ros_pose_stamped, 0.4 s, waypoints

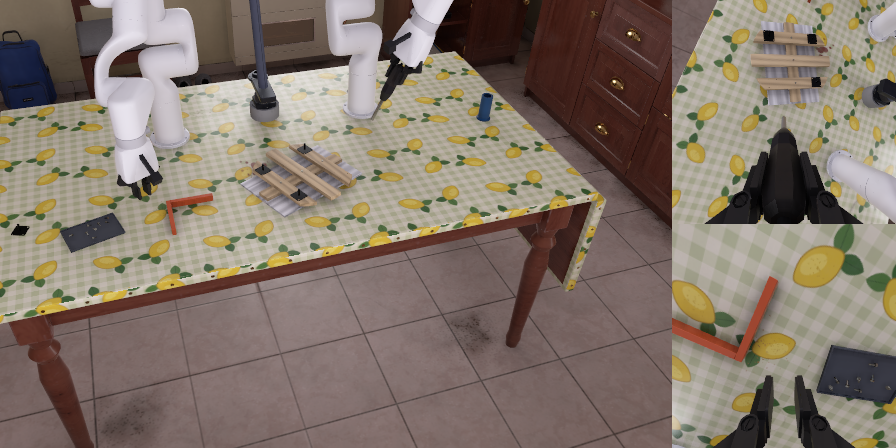R 445 -443 865, 0 0 -100, 45 -90 0, 22. L 400 299 1079, -8 -38 -92, -92 -33 22, 31. Camera 1942 -414 1961, -72 25 -65, 31 95 3
right_pose: {position: {x: 0.4452, y: -0.4432, z: 0.8647}, orientation: {x: -0.973, y: -0.229, z: 0.001, w: 0.002}}
right_gripper: {position: 0.0216}
left_pose: {position: {x: 0.4005, y: 0.2994, z: 1.0789}, orientation: {x: 0.813, y: -0.547, z: 0.075, w: 0.185}}
left_gripper: {position: 0.0308}

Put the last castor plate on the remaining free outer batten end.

right_pose: {position: {x: 0.4339, y: -0.5917, z: 0.8595}, orientation: {x: -0.922, y: -0.387, z: 0.000, w: 0.003}}
left_pose: {position: {x: 0.4005, y: 0.2996, z: 1.0798}, orientation: {x: 0.813, y: -0.547, z: 0.075, w: 0.185}}
left_gripper: {position: 0.0000}
